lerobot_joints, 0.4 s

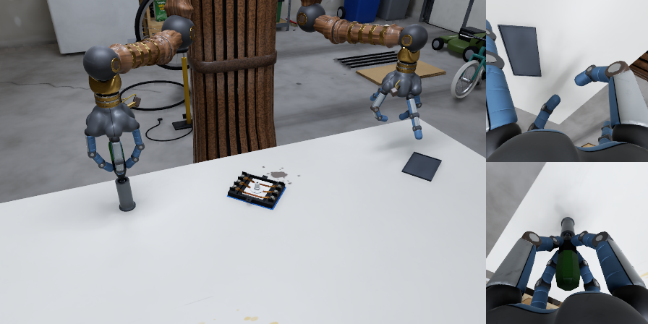R joints 31 4 8 97 -1 -98 -39, 464 -555 151, 2 -3 -100, 100 0 2, 26, tips 0 -23 177, 24 0 178, 0 23 178, -22 0 179. L joints 29 -4 -11 102 -1 -98 62, 491 368 127, 0 0 -100, -16 -99 0, 46, tips 0 33 163, 146 0 158, 0 -33 163, -146 0 157. Torso joints 627. Base. Camera 1401 -571 745, -77 32 -56, 38 93 1
{"right_j1.pos": 31.1, "right_j2.pos": 3.7, "right_j3.pos": 8.3, "right_j4.pos": 96.8, "right_j5.pos": -1.3, "right_j6.pos": -98.2, "right_j7.pos": -39.5, "right_grip.pos": 14, "right_thumb_x.pos": 0.0, "right_thumb_y.pos": -22.6, "right_thumb_z.pos": 177.4, "right_index_x.pos": 24.4, "right_index_y.pos": -0.4, "right_index_z.pos": 177.8, "right_middle_x.pos": 0.4, "right_middle_y.pos": 23.4, "right_middle_z.pos": 178.3, "right_ring_x.pos": -21.6, "right_ring_y.pos": 0.4, "right_ring_z.pos": 178.6, "left_j1.pos": 29.3, "left_j2.pos": -3.7, "left_j3.pos": -11.1, "left_j4.pos": 101.5, "left_j5.pos": -0.7, "left_j6.pos": -97.7, "left_j7.pos": 62.5, "left_grip.pos": 24, "left_thumb_x.pos": 0.0, "left_thumb_y.pos": 33.0, "left_thumb_z.pos": 163.0, "left_index_x.pos": 145.7, "left_index_y.pos": 0.0, "left_index_z.pos": 157.8, "left_middle_x.pos": 0.2, "left_middle_y.pos": -33.0, "left_middle_z.pos": 163.1, "left_ring_x.pos": -146.1, "left_ring_y.pos": 0.1, "left_ring_z.pos": 157.5, "t1.pos": 626.8, "forward.pos": 0.0, "left.pos": 0.0, "turn_left.pos": 0.0}

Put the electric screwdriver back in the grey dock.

{"right_j1.pos": 31.0, "right_j2.pos": 3.3, "right_j3.pos": 8.3, "right_j4.pos": 95.1, "right_j5.pos": -1.4, "right_j6.pos": -95.6, "right_j7.pos": -39.4, "right_grip.pos": 6, "right_thumb_x.pos": -1.0, "right_thumb_y.pos": 3.3, "right_thumb_z.pos": 160.4, "right_index_x.pos": -11.7, "right_index_y.pos": 0.6, "right_index_z.pos": 154.6, "right_middle_x.pos": -0.2, "right_middle_y.pos": -14.6, "right_middle_z.pos": 151.3, "right_ring_x.pos": 15.4, "right_ring_y.pos": -0.6, "right_ring_z.pos": 153.4, "left_j1.pos": 29.3, "left_j2.pos": -3.7, "left_j3.pos": -11.1, "left_j4.pos": 101.5, "left_j5.pos": -0.7, "left_j6.pos": -97.6, "left_j7.pos": 62.4, "left_grip.pos": 24, "left_thumb_x.pos": 0.0, "left_thumb_y.pos": 33.1, "left_thumb_z.pos": 162.9, "left_index_x.pos": 146.1, "left_index_y.pos": 0.0, "left_index_z.pos": 157.5, "left_middle_x.pos": 0.2, "left_middle_y.pos": -33.1, "left_middle_z.pos": 162.9, "left_ring_x.pos": -146.4, "left_ring_y.pos": 0.1, "left_ring_z.pos": 157.3, "t1.pos": 626.9, "forward.pos": 0.1, "left.pos": 0.0, "turn_left.pos": 0.0}
